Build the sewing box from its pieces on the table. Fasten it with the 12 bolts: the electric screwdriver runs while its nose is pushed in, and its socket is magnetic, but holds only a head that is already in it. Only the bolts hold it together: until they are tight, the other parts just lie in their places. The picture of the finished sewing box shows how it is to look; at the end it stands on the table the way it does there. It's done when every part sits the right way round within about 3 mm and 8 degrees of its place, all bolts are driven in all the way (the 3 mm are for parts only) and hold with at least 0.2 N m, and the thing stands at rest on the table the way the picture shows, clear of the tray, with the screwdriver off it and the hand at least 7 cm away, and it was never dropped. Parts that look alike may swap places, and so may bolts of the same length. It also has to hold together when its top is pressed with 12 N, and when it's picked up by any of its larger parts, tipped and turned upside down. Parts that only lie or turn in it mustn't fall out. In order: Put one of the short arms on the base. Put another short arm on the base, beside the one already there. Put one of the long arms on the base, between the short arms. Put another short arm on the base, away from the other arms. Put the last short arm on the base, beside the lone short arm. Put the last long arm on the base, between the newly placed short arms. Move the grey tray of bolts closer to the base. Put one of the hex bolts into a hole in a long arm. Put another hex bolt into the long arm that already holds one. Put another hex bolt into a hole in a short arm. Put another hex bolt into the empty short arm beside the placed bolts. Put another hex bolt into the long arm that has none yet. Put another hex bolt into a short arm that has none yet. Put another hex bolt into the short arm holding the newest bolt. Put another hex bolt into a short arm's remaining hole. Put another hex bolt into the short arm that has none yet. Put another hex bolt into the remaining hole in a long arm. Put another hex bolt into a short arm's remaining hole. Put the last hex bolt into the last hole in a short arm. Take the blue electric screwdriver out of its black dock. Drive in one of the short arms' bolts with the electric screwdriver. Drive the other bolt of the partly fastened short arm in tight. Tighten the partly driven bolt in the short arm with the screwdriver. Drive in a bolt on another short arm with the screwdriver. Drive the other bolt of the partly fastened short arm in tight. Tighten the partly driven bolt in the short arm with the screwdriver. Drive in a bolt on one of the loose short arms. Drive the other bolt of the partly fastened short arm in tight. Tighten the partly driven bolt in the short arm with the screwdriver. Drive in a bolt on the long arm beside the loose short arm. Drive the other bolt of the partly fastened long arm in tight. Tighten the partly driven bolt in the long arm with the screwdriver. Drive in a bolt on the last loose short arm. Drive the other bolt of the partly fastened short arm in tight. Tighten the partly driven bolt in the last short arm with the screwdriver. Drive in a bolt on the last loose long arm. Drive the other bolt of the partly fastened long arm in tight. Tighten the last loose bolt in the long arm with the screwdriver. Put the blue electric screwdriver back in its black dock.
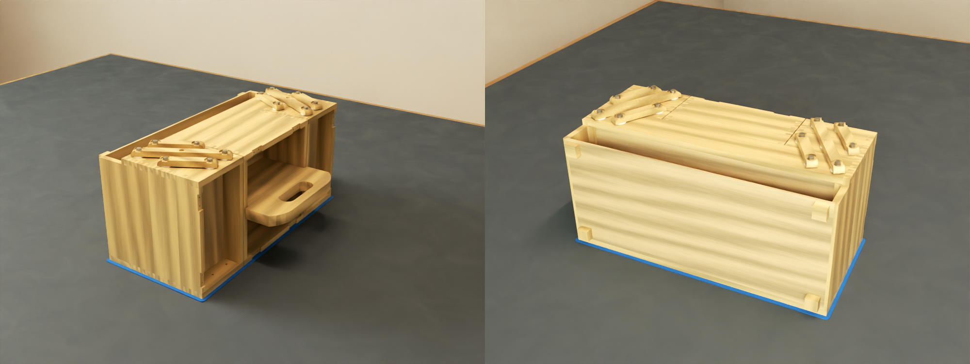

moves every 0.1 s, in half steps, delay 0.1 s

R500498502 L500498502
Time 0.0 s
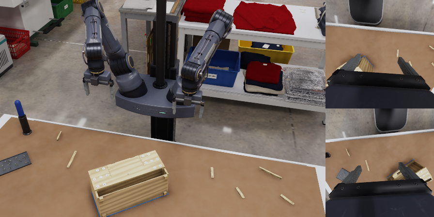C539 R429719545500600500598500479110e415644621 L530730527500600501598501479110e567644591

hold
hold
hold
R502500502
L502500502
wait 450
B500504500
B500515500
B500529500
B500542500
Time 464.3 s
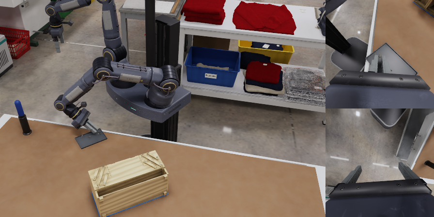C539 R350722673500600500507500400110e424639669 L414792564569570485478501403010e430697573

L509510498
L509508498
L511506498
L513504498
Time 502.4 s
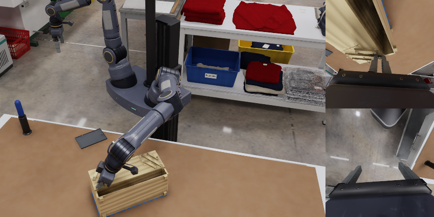C539 R350722672500600500507500400110e424639669 L438758448454589504491499400011e510700511

hold
hold
hold
hold
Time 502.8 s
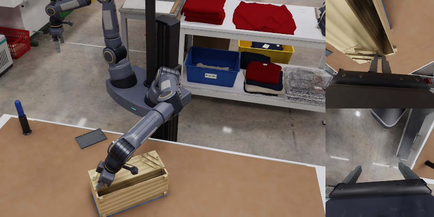C539 R350722672500600500507500400110e424639669 L439758448454589504491499400011e510700511

hold
hold
hold
hold
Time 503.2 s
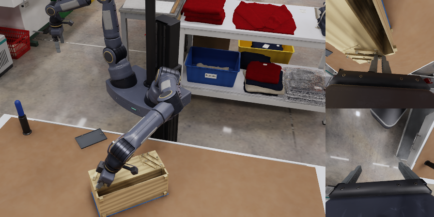C539 R350722672500600500507500400110e424639669 L439758448454589504491499400011e510700511

hold
hold
hold
hold
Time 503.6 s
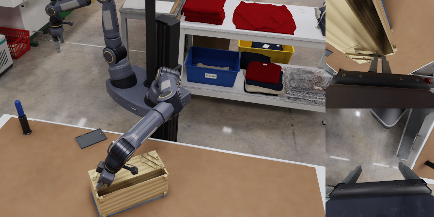C539 R350722672500600500507500400110e424639669 L439758448454589504491499400011e510700511

hold
hold
hold
hold
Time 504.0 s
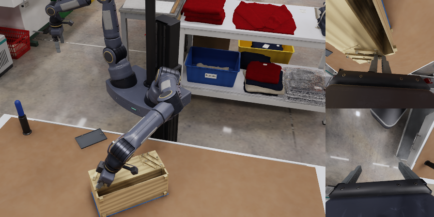C539 R350722672500600500507500400110e424639669 L439758448454589504491499400011e510700511

hold
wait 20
R502498498 L500494502
R505500495500500498460 L502490502
R516500481501500496460 L501480504498504500500
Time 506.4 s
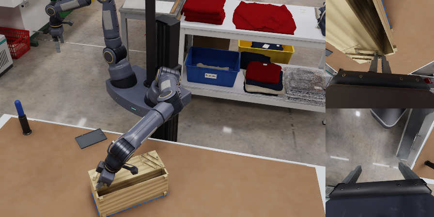C539 R350722672501600500507500400110e424639669 L438757448454589504491499400011e510700511

R527504464499500494460 L503470507494510501500
R537508442500500490500e510500492 L506462509488522500500
R546514427501500486500 L512462512482534497500
R552518414501500484460 L513466519478544496500
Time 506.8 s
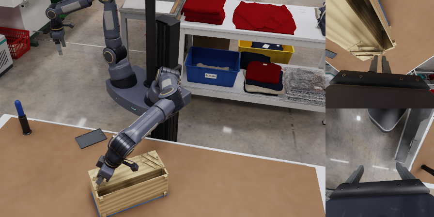C539 R357724660508600501507500400081e426639668 L440751450455589504475491403011e511696512

R553520410501500484460 L514468521476550498500
R553522410501500484460 L514472523474556497500
R550524414499502484460 L514474525474556495500
R550526416499502484462 L515474527474556495500
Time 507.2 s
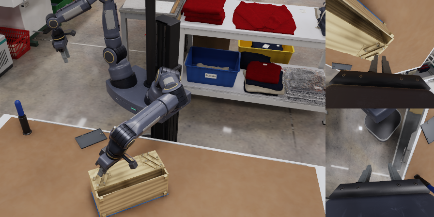C539 R367728643518598502507501400041e423640671 L442745453458590504445477420011e514693514

R550526416499500484500 L519474528476556496500
R552528416499500484500 L519476528476556496500
R552532418499500484500 L517478528476556496500
R550534418499502484500e373560517 L517478530478558496500
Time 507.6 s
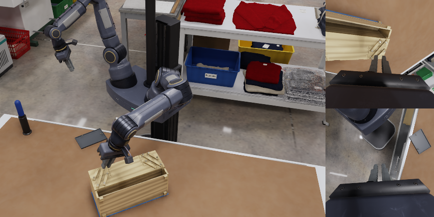C539 R379735623531595502506500400011e402647680 L446740459462593503415467459011e521688517

R550536418501502484500 L519480532478558496500
R550538418501502484500 L519482532478558496500
R549542420499500484500 L521482532480556496500
R547544423499502484500 L521482532480556496500
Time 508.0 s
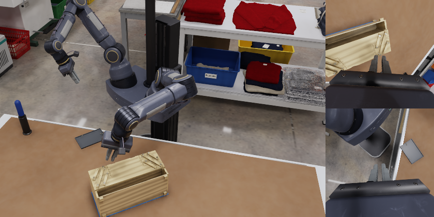C539 R388742607541591503506501400011e382657677 L450737465466594503406466497011e525685519

R544546425501502486500e425564431 L521484532480558496500
R544550427501502486500 L521484532483558495500
R545556429499500484500 L521484532483558495500
R545560431499502484500 L521484532483558495500
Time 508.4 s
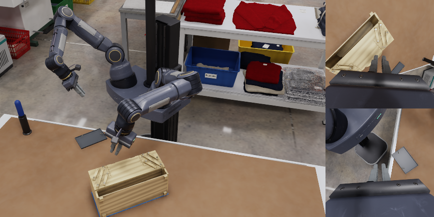C539 R398755588553585504506501400011e363674659 L455733472470595503416472546011e531681522

R542562437499502486500 L521486532485558495500
R540570438501502486500e465580424 L523486533485560495500
R535574441501500484500 L523486531484558497500
R532578449499500484500 L523486533484558497500
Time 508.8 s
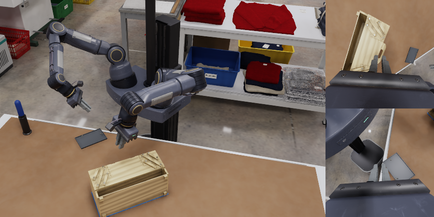C539 R407769575562578504505501400011e356690642 L459730478474597503443482580011e536679525

R531580455499502486500 L524486533485560495500
R525576464500502488500 L523488533487560494500
R517566475499500492500 L521490532489560494500
R509548485499500494500 L520488534489560496500e519504508
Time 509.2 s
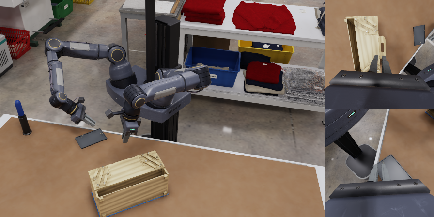C539 R412785566569572504505501400011e354706631 L464728484479598503483493598011e540678528

R503530494 L520488534489558496500
R500516500 L520490534489560496500
R500506500 L521490532489560496500
L523490533491560494500
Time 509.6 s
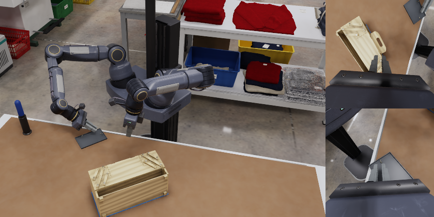C539 R412790565570571504505501400011e354710629 L468726491482598502526502597011e545678531

R500500502 L522490535491560494500
L520492534491560494500
L522492535493560495500
L522492535493560495500e518514501
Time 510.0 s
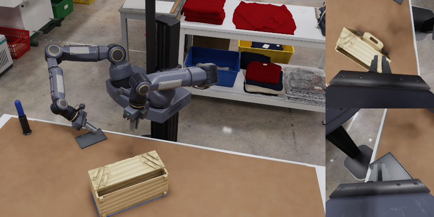C539 R412790565570571504505501400011e354710629 L472725497487599502561507579011e548678533

Re497508504 L522492535493560495500
L522492535495560495500
L522494535495558495500
L523494533495560495500e514498513
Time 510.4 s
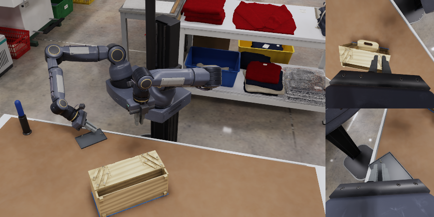C539 R412790565570571504505501400011e354711630 L477723504491600502589508544011e552681534

L523492533497560493500e511488518
L520492534497560493500e510482522
L520494536497560493500e512484523
L520494534497560495500e512484525
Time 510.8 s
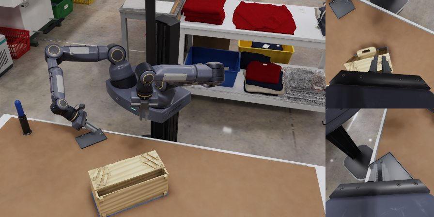C539 R412790565570571504505501400011e354711630 L482722511496600501600504496011e556678539

L521496532499558496500e512488523
L517498528499546496500
L514500523501536496500
L510500514501522496500e504502503
